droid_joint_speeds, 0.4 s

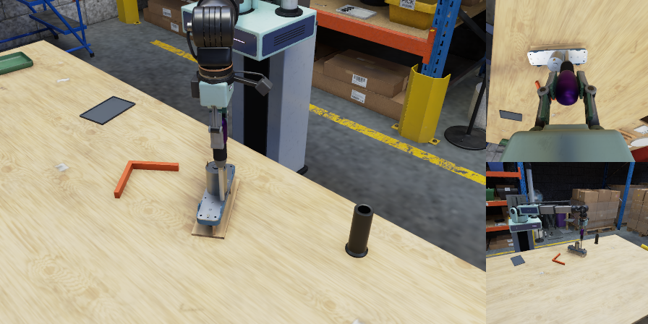R joints -42 96 146 146 1 -96 99, 597 507 222, -2 1 -100, 83 55 -1, 34. Torso joints 640. Base. Camera 1174 1113 753, -59 -56 -58, -68 73 0

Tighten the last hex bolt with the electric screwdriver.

[0.00, 0.04, 0.000, 0.000, 0.00, -0.04, 0.00, 1.00, 0.001, 0.000, 0.000, 0.000]
